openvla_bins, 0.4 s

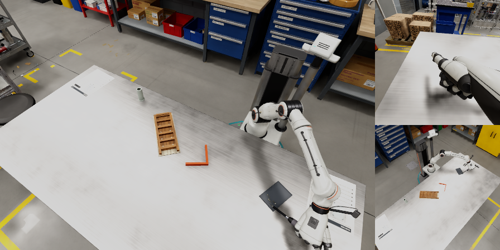R 587 548 932, 38 77 50, -73 59 -35, 0, tips 91 136 113, 31 53 86, 7 51 77, -17 52 68, -40 55 87. Base. Camera 1847, 0 -63 -78

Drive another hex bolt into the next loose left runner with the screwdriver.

126 126 130 128 128 128 0 128 128 128 128 128 128 128 128 128 128 128 128 128 128 128 128 128 128
